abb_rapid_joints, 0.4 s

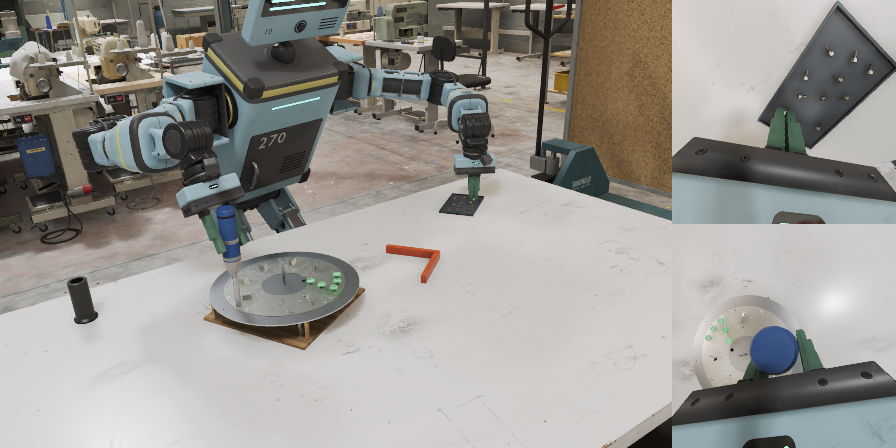R joints 117 74 -77 90 -100 71 -163, 596 -511 189, 50 0 -87, -1 -100 0, 34. L joints 108 58 -89 96 -98 81 -6, 526 347 15, 1 0 -100, -72 -70 0, 2. Torso joints 349. Base. Camera 1489 -1026 645, -69 60 -39, 67 74 -6
T_ROB_R: MoveAbsJ [117.1,74.3,-76.6,90.4,-99.6,71.2,-163.1], vmax, fine, tool0;
T_ROB_R: g_MoveTo 34.1;
T_ROB_L: MoveAbsJ [107.8,57.7,-88.6,96.5,-98.1,81.0,-6.2], vmax, fine, tool0;
T_ROB_L: g_MoveTo 1.7;
Set_torso [349.4];
Set_base [0.0,0.0,0.0];

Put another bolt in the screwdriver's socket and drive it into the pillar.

T_ROB_R: MoveAbsJ [117.3,74.5,-76.2,90.4,-99.3,71.3,-163.4], vmax, fine, tool0;
T_ROB_R: g_MoveTo 0.0;
T_ROB_L: MoveAbsJ [107.7,57.7,-88.6,96.4,-98.2,80.7,-6.2], vmax, fine, tool0;
T_ROB_L: g_MoveTo 0.0;
Set_base [0.2,-0.1,0.0];
